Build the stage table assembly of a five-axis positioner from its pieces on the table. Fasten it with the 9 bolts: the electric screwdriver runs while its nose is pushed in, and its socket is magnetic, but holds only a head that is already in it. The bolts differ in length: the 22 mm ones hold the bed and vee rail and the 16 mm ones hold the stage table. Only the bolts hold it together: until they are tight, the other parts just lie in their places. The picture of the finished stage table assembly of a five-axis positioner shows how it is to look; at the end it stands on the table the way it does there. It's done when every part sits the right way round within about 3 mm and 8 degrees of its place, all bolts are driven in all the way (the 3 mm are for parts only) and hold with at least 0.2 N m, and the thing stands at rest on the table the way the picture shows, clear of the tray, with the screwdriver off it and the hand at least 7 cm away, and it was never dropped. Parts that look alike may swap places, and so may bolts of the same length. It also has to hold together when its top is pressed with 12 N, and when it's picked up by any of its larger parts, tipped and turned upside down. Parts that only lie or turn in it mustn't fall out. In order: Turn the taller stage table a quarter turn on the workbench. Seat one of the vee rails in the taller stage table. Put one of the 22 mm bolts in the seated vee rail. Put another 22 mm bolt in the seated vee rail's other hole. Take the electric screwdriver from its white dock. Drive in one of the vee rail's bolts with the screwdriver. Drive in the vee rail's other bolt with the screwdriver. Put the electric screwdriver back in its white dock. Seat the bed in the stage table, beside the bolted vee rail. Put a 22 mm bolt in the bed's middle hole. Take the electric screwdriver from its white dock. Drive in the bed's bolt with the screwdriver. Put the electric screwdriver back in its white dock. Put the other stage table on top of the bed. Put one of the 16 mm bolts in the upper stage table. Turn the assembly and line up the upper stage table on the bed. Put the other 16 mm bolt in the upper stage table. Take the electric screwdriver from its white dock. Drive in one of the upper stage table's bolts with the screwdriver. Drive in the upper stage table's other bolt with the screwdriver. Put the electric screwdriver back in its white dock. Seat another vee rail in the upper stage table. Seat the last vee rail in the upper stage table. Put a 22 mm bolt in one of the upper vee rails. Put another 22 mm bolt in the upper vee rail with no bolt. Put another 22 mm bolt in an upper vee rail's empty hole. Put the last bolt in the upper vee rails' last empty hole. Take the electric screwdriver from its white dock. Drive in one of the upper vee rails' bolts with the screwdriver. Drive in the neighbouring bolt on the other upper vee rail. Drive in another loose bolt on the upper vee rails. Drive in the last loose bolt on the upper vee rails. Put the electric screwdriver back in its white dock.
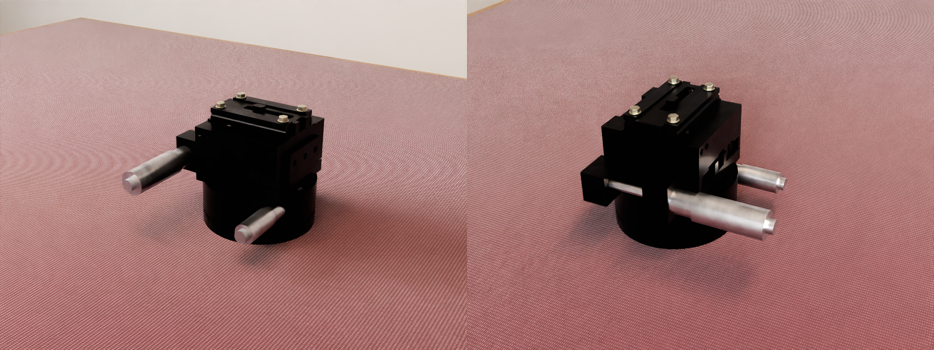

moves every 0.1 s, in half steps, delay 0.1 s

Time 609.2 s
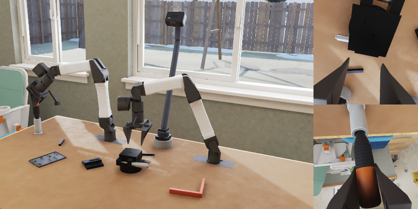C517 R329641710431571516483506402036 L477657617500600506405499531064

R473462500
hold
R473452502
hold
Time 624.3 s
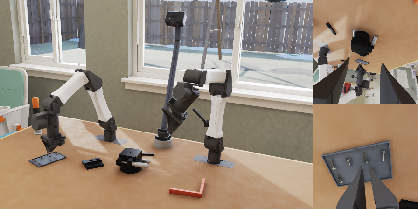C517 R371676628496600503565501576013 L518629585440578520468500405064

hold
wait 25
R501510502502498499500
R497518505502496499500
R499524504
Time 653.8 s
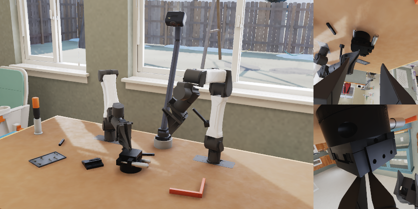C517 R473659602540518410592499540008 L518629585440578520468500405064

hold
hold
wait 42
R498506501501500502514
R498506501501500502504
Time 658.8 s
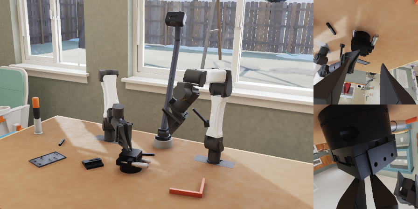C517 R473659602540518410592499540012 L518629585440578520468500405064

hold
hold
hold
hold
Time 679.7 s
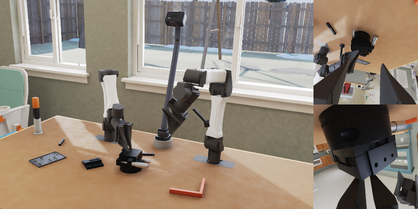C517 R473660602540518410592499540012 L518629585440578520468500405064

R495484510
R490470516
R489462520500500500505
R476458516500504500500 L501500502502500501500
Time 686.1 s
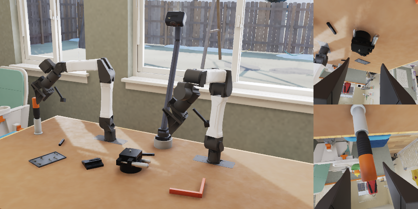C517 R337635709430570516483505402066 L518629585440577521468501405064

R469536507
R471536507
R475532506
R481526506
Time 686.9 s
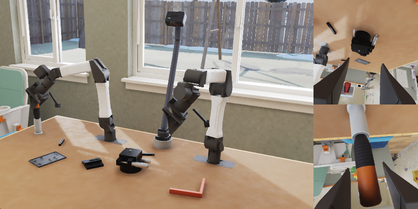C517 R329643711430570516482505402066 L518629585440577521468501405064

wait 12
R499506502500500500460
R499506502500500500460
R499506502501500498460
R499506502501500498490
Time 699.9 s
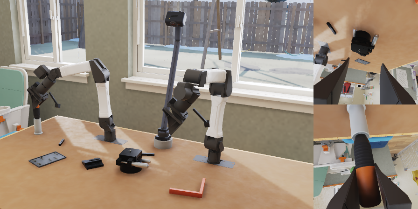C517 R329643711430570515483505402036 L518629585440577521468501405064

R487446504503500510500
R485436505502500514500
R481426506503502518500
R478416503505500522500
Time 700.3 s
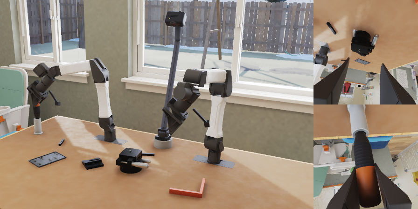C517 R329640711431571515483505402036 L518629585440577521468501405064

R475400506
R472384504503500524500
R473372506
R475368501
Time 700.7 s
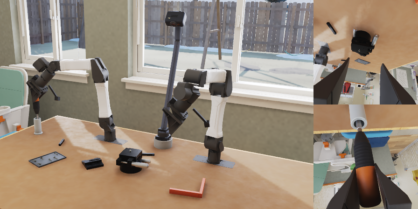C517 R329631711430570516482505402036 L518629585440577521468501405064

R481368500
R488370493503498518500
R495374478503494518500
R506390446501486518500
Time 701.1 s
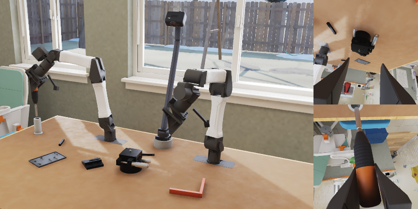C517 R329616710429569515483505402036 L518629585440577521468501405064

R519410417501478518500
R529432397501472518500
R541442389500468519500
R553446386500466519500
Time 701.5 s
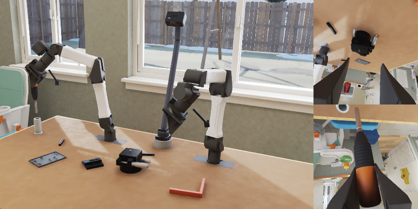C517 R334609696428569506496505400036 L518629585440577521468501405064

R563452385500466519500
R567460390498464520500
R572468392497462518500
R575472398495462518500
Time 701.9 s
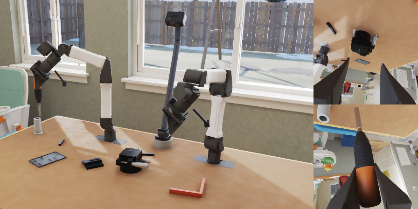C517 R346608677428569491516504401036 L518629585440577521468501405064

R575472396495460518500
R574470392493458519500
R569468385493456517500
R569466383491454517500
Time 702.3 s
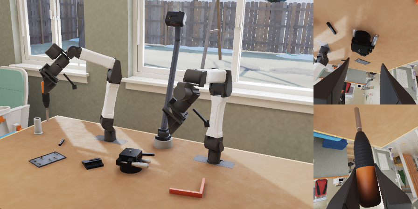C517 R361609659433569474539504408036 L518629585440577521468501405064

R573466382490452516500
R578464386488452516500
R582462393488452514500
R587462400488452514500
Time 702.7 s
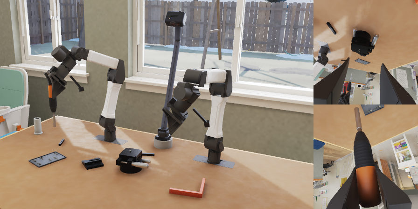C517 R376610641443569456563504423036 L518629585440577521468501405064

R591464407485454513500
R596466416485454511500
R600466423485452511500
R606468430484452509500
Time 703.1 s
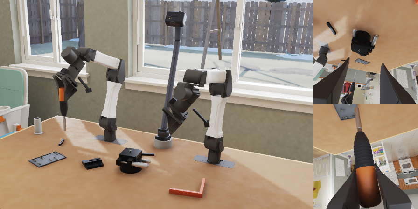C517 R393610627457569442582503443036 L518629585440577521468501405064

R613470438483452507500
R617468445483452507500
R620466449483452505500
R620464447483452505500
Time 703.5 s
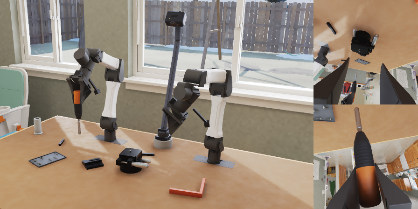C517 R413610619475569432595503468036 L518629585440577521468501405064

R619462445482452503500
R623462435482454501500
R624460427479456500500
R626462428479458500500
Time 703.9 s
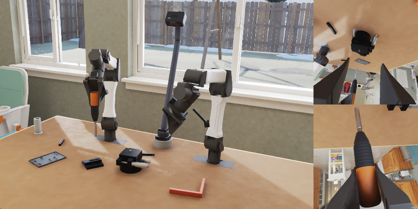C517 R433610612495569428600503496036 L518629585440577521468501405064

R629460438479458498500
R630460448480460496500
R628460455480462496500
R619460459480466496500
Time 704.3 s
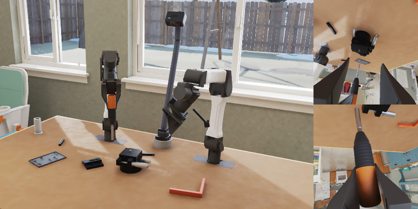C517 R454611604513569429598503520036 L518629585440577521468501405064

R607462465481472493500
R582468473481480493500
R560476478481486493500
R538480482
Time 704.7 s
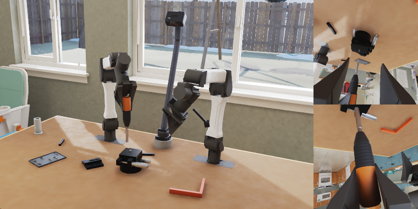C517 R470612602524569432593503536036 L518629585440577521468501405064

R523484480
R514480483
hold
hold
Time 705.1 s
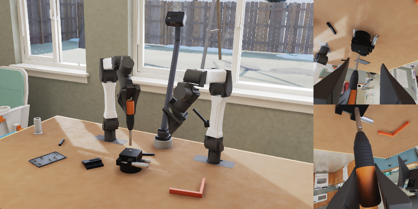C517 R473616602525569433593503538036 L518629585440577521468501405064

R507454483
hold
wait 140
R505456484
R505462484
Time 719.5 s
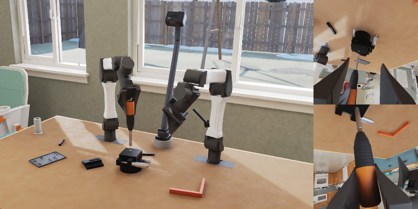C517 R473616602525569433593503538036 L518629585440577521468501405064

R508466485
R507470483
R502470480
R502470479
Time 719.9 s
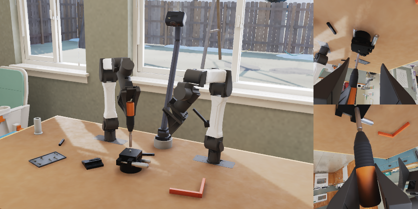C517 R473618602526569432593503538036 L518629585440577521468501405064

R502470479481502491500
R502470480
R506470479
R506470477484500495500
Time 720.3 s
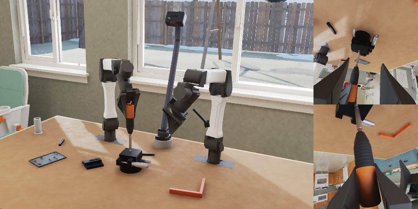C517 R472620602525569432593502537036 L518629585440577521468501405064

R506468477
R506468477486502494500
R506470479486500494500
R509472483488500495500
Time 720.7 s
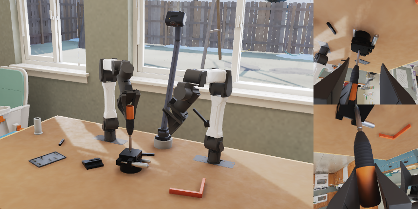C517 R473622601525570433593503537036 L518629585440577521468501405064

R509472487
R502472487488500495500
R500472485488502495500
R497472484
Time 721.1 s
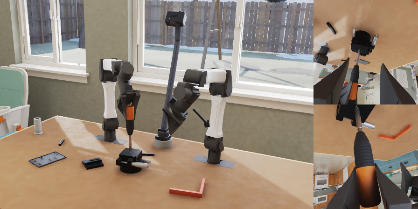C517 R472622601525570433593503537036 L518629585440577521468501405064

R497470482486502496500
R500468479484502495500
R506466479
R513466479484500495500
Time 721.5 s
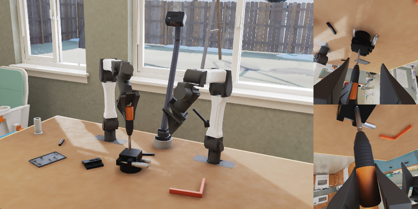C517 R472622601525570433593503537036 L518629585440577521468501405064

R514466483484498495500
R515464487484496495500
R512466490486498496500
R503468491
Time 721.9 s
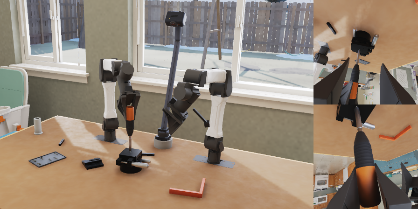C517 R473623601525570434592503538036 L518629585440577521468501405064

R497468490488502495500
R493468485488504495500
R495466483486504494500
R497464478
R502466480484502495500
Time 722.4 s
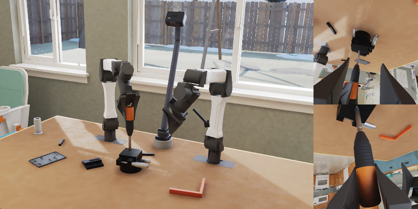C517 R472623601524570433593502537036 L518629585440577521468501405064

R508466485484500495500
hold
R506466486486500496500
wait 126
R501478491489500497500
R497500505498500501500
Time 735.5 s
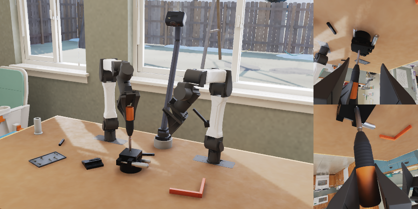C517 R472623601525571434593502537036 L518629585440577521468501405064

R495522518507498504500
R488542531517500507500
R487560546526498511500
R479578561534498515500
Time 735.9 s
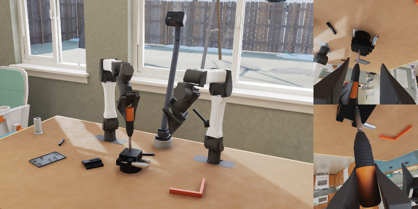C517 R473624601525571434593502538036 L518629585440577521468501405064

R473594577543498518500
R467614592555498523500
R466622594560498526500
hold
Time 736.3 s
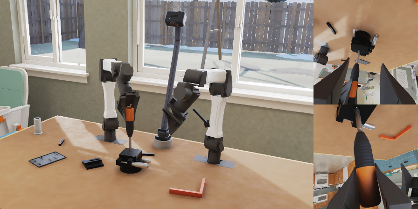C517 R473625603526570434592502538036 L518629585440577521468501405064

hold
R465618592
hold
hold
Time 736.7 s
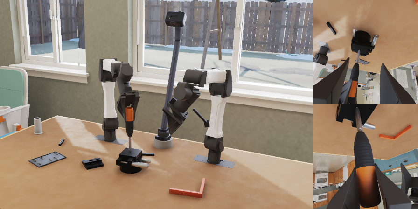C517 R472625603526570433592503538036 L518629585440577521468501405064

hold
hold
hold
hold
